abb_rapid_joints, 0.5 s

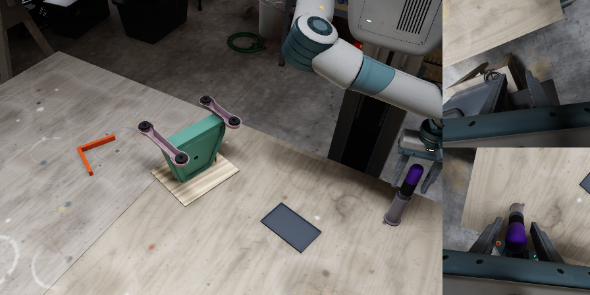R joints 86 -13 -109 96 -96 73 -83, 404 203 156, 0 0 -100, 23 -97 0, 62. L joints 110 70 -113 110 -85 84 -65, 526 454 309, 0 0 -100, -98 22 0, 40. Torso joints 804. Base. Camera 1265 143 976, -61 -37 -70, -53 85 0
T_ROB_R: MoveAbsJ [86.0,-12.9,-108.7,95.5,-96.1,72.5,-83.3], vmax, fine, tool0;
T_ROB_R: g_MoveTo 62.2;
T_ROB_L: MoveAbsJ [109.7,70.2,-113.1,109.9,-85.5,83.6,-64.7], vmax, fine, tool0;
T_ROB_L: g_MoveTo 40.2;
Set_torso [803.6];
Set_base [0.0,0.0,0.0];

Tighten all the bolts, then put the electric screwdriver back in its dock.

T_ROB_R: MoveAbsJ [87.8,-12.5,-106.9,96.5,-94.4,73.7,-83.4], vmax, fine, tool0;
T_ROB_L: MoveAbsJ [109.7,70.1,-113.1,109.9,-85.5,83.7,-64.6], vmax, fine, tool0;
Set_base [0.0,0.1,0.0];
